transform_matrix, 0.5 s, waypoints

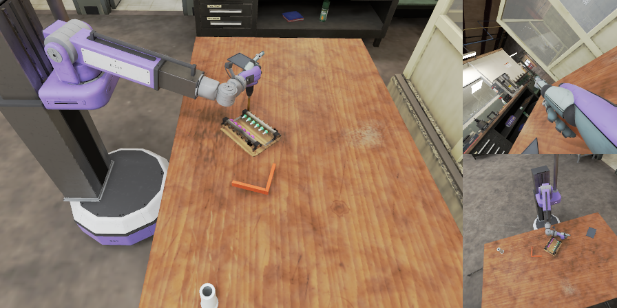R 702 63 984, -13 99 -8, 99 14 1, 0, tips 64 95 80, 22 31 63, 5 28 63, -11 29 67, -28 37 72. Base. Camera 653 -1021 1655, -1 66 -75, 100 2 0
matrix: -0.025 0.991 -0.135 0.702 0.078 0.136 0.988 0.063 0.997 0.014 -0.081 0.984; gripper: 0.000; thumb: 0.064 0.095 0.080; index: 0.022 0.031 0.063; middle: 0.005 0.028 0.063; ring: -0.011 0.029 0.067; little: -0.028 0.037 0.072
base: 0.000 0.000 0.000

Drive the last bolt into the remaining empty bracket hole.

matrix: -0.019 0.991 -0.135 0.700 0.072 0.136 0.988 0.065 0.997 0.009 -0.074 0.982; thumb: 0.064 0.096 0.079; index: 0.022 0.032 0.060; middle: 0.005 0.030 0.057; ring: -0.012 0.030 0.062; little: -0.028 0.037 0.070
